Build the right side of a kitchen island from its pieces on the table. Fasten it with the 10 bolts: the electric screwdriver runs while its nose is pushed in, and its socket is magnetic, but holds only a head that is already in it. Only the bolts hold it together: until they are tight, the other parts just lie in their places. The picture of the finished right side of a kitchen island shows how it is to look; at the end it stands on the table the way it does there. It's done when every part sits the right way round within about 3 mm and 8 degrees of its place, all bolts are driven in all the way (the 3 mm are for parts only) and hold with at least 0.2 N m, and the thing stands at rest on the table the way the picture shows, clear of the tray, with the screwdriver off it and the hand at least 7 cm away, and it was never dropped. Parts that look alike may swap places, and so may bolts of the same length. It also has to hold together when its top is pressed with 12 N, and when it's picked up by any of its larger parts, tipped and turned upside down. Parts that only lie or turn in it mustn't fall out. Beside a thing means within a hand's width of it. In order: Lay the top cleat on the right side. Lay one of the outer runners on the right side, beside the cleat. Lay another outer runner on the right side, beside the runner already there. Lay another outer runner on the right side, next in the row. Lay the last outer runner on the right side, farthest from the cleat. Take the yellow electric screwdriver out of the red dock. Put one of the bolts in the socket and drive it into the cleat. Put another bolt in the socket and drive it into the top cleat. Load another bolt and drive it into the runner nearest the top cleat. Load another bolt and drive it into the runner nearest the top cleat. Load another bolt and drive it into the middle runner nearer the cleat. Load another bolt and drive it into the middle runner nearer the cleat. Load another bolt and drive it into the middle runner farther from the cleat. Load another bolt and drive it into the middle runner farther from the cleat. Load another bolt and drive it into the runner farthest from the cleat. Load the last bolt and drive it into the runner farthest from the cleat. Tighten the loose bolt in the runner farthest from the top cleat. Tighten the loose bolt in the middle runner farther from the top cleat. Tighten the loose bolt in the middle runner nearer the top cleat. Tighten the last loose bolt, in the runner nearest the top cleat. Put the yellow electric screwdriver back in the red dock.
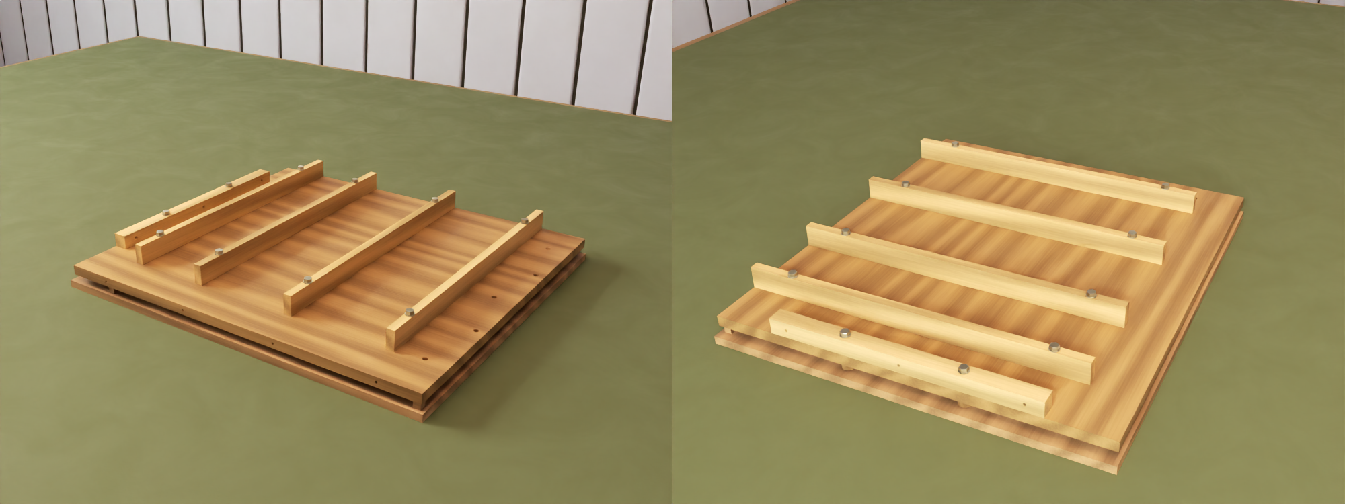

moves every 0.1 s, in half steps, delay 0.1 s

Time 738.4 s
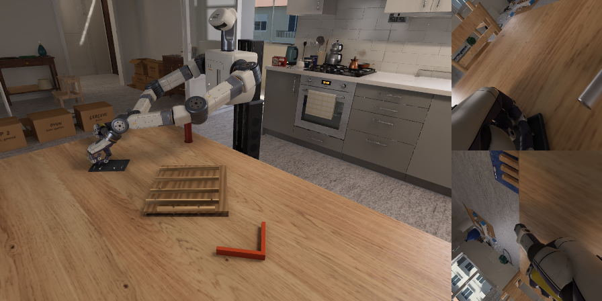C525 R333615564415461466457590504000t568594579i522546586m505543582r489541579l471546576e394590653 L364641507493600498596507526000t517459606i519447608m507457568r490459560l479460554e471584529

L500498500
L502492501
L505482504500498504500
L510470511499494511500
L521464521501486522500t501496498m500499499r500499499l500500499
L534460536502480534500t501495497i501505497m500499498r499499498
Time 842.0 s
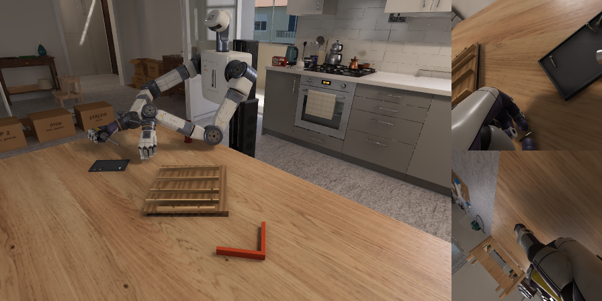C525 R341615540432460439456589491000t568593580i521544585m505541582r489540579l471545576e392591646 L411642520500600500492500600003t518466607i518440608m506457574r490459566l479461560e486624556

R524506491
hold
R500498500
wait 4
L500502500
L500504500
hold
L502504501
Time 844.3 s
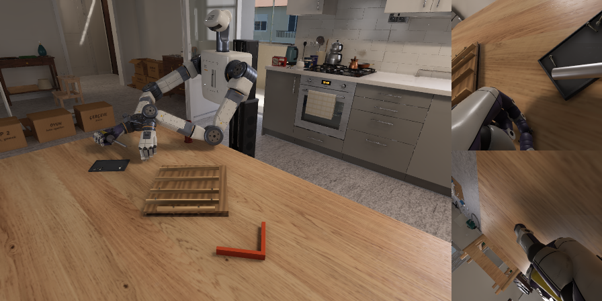C525 R345616539432460439457590489000t568593580i521544585m505541582r489540579l471545576e393592646 L411642520500600500492500600000t518460604i519445606m506457566r490459559l479460553e486624557

Lm500499499l500499499
L500504500t500497499i500503500r500499500
Lt500497498i501504499m500499499r500499499
Lt500496498l500499499
Lm500499499r499499499
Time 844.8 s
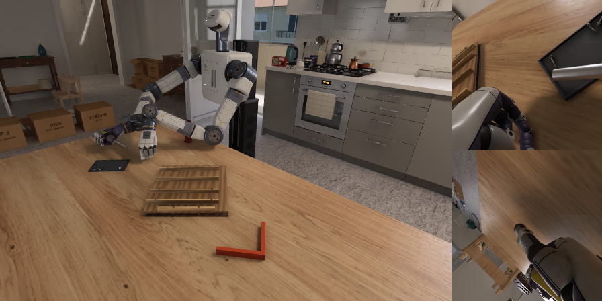C525 R345616539432460439457590489000t568593580i521544585m505541582r489540579l471545576e393592646 L411642520499600500492500600000t518459605i519446606m506455564r490458557l479459552e486624557

hold
Lr500499499
Li500504498m500500499
Le475514583
hold
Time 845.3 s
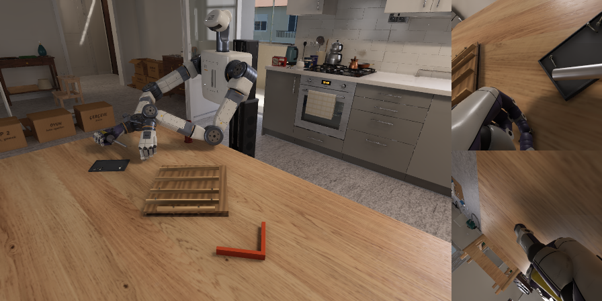C525 R345616539432460439457590490000t568593580i521544585m505541582r489540579l471545576e393592646 L411642520499600500492500600000t518459604i519446606m506455563r490457556l478458551e485625560

hold
R500498500501500498500
hold
hold
L501498503
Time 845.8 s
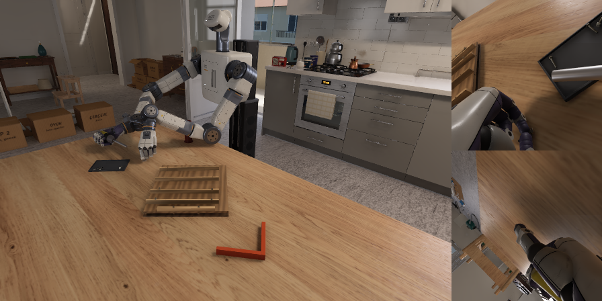C525 R345616539432461439457590490000t568593580i521544585m505541582r489540579l471545576e393592645 L411642520499600500492500600000t518459604i519446606m506455562r490457556l478458551e483626567

L503490503e501498489
L499482502503504499500e499494478
L495476496506508501500
L490474489516518503500i501504498e497482454
R500498500 L483472484525530503500e498476442
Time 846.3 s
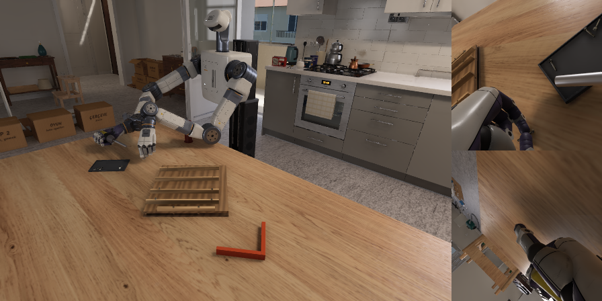C525 R345616539432461439457590490000t568593580i521544585m505541582r489540579l471545576e393592646 L410638520499600504498495600000t518459605i519446606m506455562r490457556l478458551e483624562

L480472482531538504500
L475470482535542505500e488470450
L473468483537544506500e488462440
L473468481537544506500t501496499e492454426
L473470481537544506500e495448425
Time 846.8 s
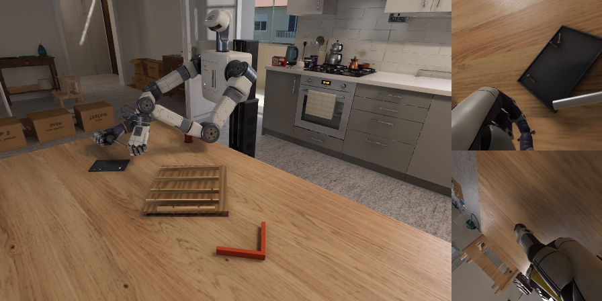C525 R345616539432461439457590490000t568593580i521544585m505541582r489540579l471545576e393592646 L404631517502595532531469590000t518459605i519446607m506455562r490457556l478458551e481616547

L473472481537544506500i501505498e494442427
L471478491529534504500t501496498e491446443
L470484504520524505500t501495498e489456462
L473492510510512502500i500505497e492470479
L482496509
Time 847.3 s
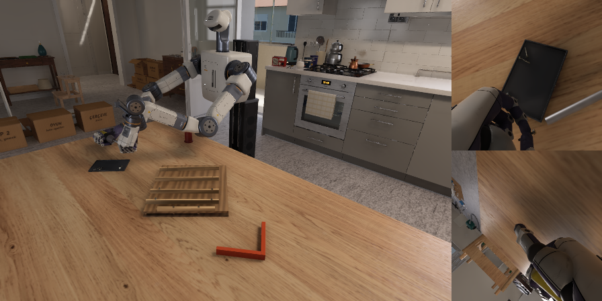C525 R345616539432461439457590490000t568593580i521544585m505541582r489540579l471545576e393592646 L398626516510586550554453570000t518459606i520447607m506455562r490457556l478458551e478604535

L490500507e500490491
L493500506
L497500503e505494489
hold
hold
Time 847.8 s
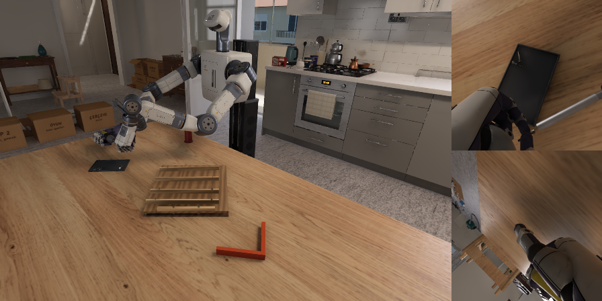C525 R345616539432461439457590490000t568593580i521544585m505541582r489540579l471545576e393592646 L396626517510586550553453570000t518459606i519447607m506455562r490457556l478458551e479603533

hold
hold
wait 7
L498498499t501492496i502508495m500500501
L496496500t502489493i503511492
L493494501e500488491
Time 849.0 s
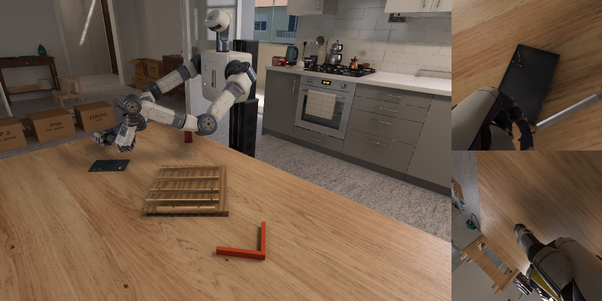C525 R345616539432461439457590490000t568593580i521544585m505541582r489540579l471545576e393592646 L396626517510586550553453570000t518459606i520447607m506455563r490457556l478458551e478602533

L494496504t501488493i501512492
L495498502t502488493
L496500505m500500499e500494496
L492498507
L489500510
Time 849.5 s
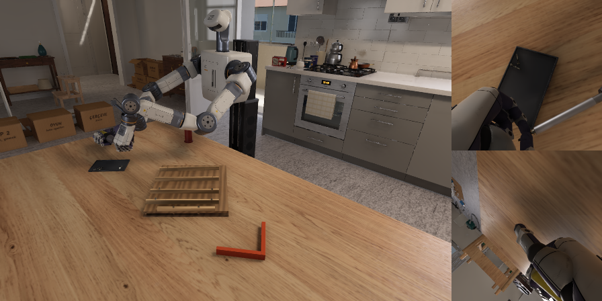C525 R345616539432461439457590490000t568593580i521545585m505541582r489540579l471545576e393592646 L394625518510586550553453570000t518459606i519446607m506455563r490457556l478458551e478600532

L487500514
L486500516
L486500516e495492497
L487500514
hold
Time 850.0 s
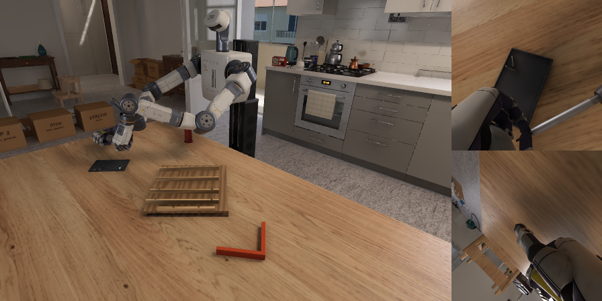C525 R344616540432461438457590490000t568593580i522545585m505541582r489540579l471545576e392591646 L392626520510586550553453571000t517458606i519446608m506455562r490457556l478458551e477599532

Le497494497
hold
L495498506
hold
hold
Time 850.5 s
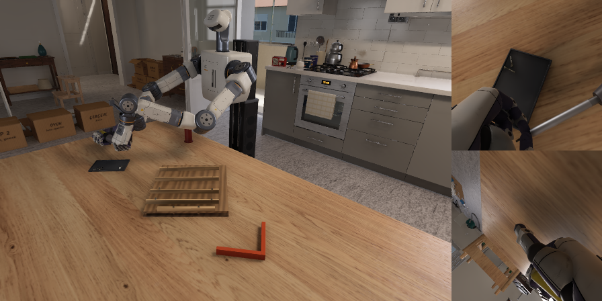C525 R344616540432460438457590490000t568593580i521545585m505541582r489540579l471545576e392591647 L392626520510586550553453571000t517458606i519446608m506455562r490457556l478458551e477598531

hold
hold
hold
hold
hold
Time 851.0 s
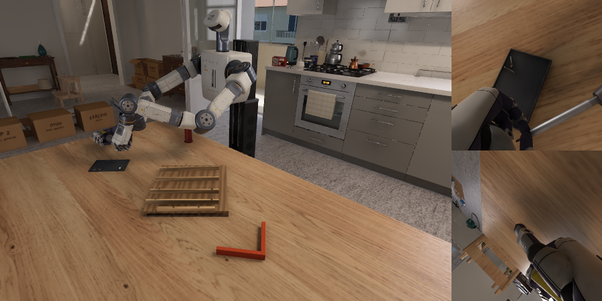C525 R344616540432460438457590490000t568593580i521545585m505541582r489540579l471545576e392591647 L392626520510586550553453571000t517459606i519447608m506455562r490457556l478458551e477598531

Lt503489493i502511492
L499496502t503491494i502510493
L503496499t503492495i502509494
L506496496t502493496i501508495
L507498494t502495497i501506496
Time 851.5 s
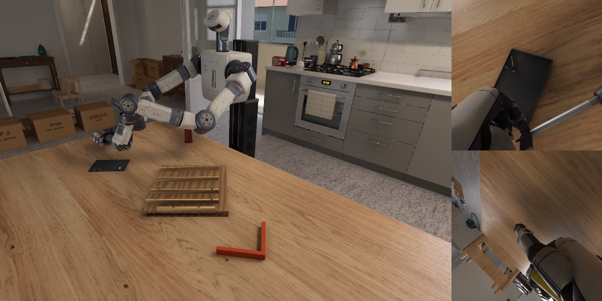C525 R344616539432460438457590490000t568593580i522545585m505541582r489540579l471545576e392591646 L392626519510586550553453571000t517459606i519447608m506455562r490457556l478458551e478599530

L507498494t501498499i501502499
L504498495t500501500i500499500
L504496495t500503500i500496500
L505496494t500506500i499494500
L504490491t500507500i499493500m500501505r500502503l501502502
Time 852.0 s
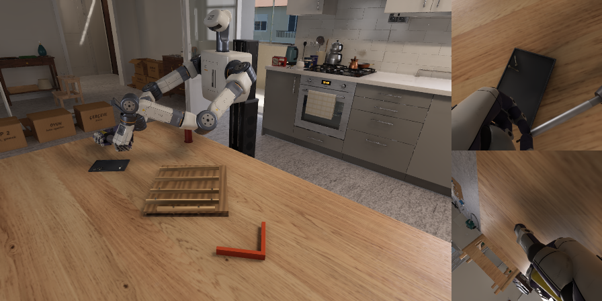C525 R345616539432461439457590490000t568593580i521544585m505541582r489540579l471545576e393592646 L394625518510586550554453570000t517462606i519443607m506455562r490457556l478458551e479599530

L503484488m500502507r500503504l501503503
L502486490m500501509r500502506l500502506
Lm500500506l500500504
Lm500500505r500500502l500500503
Lm500500502r500500502l500500502
